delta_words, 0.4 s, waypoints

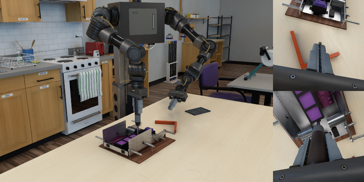R -1 430 1242, 0 100 -1, -59 1 81, 30. L 194 495 1464, -51 60 -61, -76 0 64, 2. Base. Camera 602, 0 26 97, 100 2 0

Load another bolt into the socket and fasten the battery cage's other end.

R up 63 away 1 tipaway 0 close 30 L right 0 close 2 B500500500
